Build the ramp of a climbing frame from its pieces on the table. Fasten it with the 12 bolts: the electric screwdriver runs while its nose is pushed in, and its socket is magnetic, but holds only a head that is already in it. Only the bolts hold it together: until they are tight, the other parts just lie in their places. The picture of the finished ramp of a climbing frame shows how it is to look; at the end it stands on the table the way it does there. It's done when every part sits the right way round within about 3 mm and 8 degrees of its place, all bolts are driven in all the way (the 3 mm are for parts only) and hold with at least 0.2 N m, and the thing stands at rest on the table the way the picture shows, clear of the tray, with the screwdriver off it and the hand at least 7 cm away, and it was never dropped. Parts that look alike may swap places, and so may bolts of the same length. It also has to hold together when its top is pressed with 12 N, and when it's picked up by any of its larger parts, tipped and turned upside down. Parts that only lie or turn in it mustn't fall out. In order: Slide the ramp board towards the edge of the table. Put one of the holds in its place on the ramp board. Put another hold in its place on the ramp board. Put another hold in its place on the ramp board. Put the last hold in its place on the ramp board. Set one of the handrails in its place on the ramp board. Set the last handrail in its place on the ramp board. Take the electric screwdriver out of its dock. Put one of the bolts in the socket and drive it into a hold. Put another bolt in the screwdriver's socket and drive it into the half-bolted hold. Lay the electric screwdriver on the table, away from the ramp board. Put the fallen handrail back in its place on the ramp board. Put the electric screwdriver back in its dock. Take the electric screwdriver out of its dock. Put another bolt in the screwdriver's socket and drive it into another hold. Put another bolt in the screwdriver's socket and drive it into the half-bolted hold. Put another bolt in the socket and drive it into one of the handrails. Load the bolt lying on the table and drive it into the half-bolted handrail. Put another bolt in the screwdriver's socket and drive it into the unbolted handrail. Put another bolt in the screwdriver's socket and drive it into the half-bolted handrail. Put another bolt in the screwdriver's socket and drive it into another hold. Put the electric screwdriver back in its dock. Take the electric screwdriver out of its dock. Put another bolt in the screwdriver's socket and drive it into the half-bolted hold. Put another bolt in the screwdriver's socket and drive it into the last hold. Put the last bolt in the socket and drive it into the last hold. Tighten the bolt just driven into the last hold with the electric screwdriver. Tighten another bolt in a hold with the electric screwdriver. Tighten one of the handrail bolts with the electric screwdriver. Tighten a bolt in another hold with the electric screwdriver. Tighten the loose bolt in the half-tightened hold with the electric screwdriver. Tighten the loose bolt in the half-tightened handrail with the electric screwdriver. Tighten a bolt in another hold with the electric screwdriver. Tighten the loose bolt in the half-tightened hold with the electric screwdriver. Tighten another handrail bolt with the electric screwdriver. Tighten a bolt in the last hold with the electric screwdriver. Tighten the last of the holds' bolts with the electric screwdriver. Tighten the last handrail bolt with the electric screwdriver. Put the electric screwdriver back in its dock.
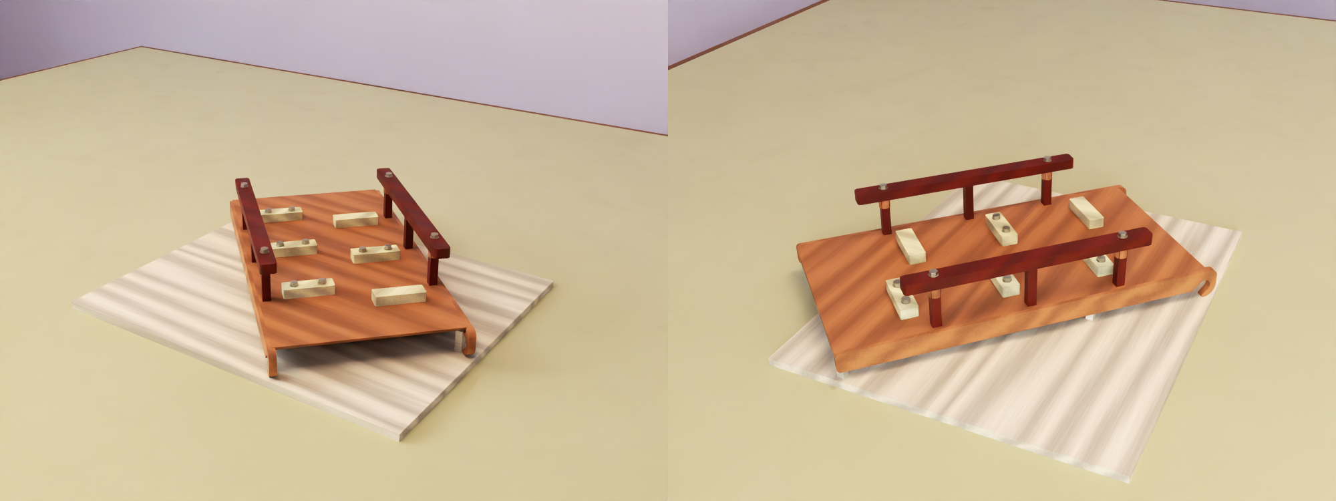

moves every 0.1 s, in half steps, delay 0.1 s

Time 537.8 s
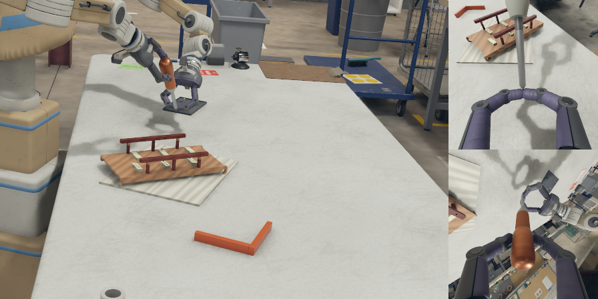C521 R474627726553561560486437576029t500476645i500522645e416571634 L480665755481564426403500525000t500506629i500494630e453597839

R506494499507534535500
R504496497509534535500
R500496498509534535500
R498496498509534535500 L495496497
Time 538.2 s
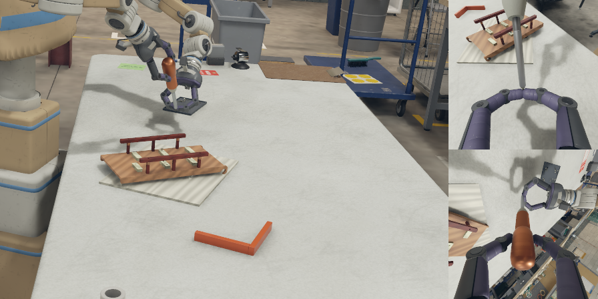C521 R475627726550571551520434572029t500476645i500522645e420566640 L480665755481564426403500525000t500506629i500494630e453597839

R498494498509534535500e516478532
R498494498509534535500
R496496499508534533500 L498496500
R495496497510534533500
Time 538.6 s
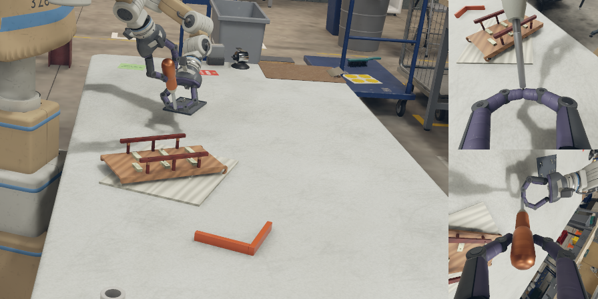C521 R475628725542579544552439560029t500476645i500521645e423562646 L480665754481564426403500525000t500506629i500494630e453598839

R495498497509528527500
R498496498505518517500
R498496498502510510500 L496496499
hold
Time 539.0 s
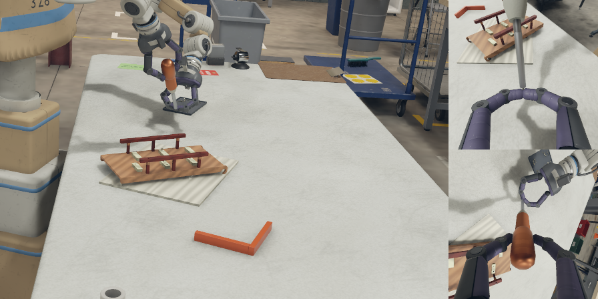C521 R475628725535584541573448544029t500476645i500522645e424562650 L480665755481564426403500525000t500506629i500494630e453598839

hold
hold
hold
R496496499 L498498500
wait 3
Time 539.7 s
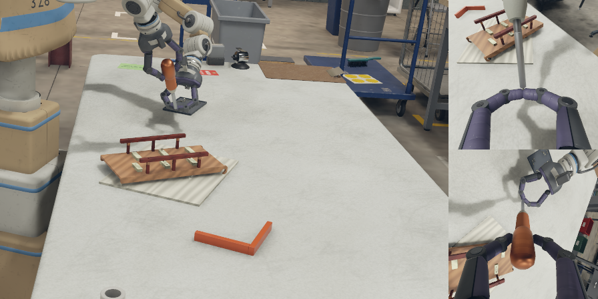C521 R475628725534585541575449542029t500476645i500522645e425562650 L480665755481564426403500525000t500506629i500494630e453598839

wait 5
L498496498
hold
hold
Li500504497
Lt500499500i500501499
Lt500502500i500498500
Lt500504500i500496500
Lt500508500i500493500
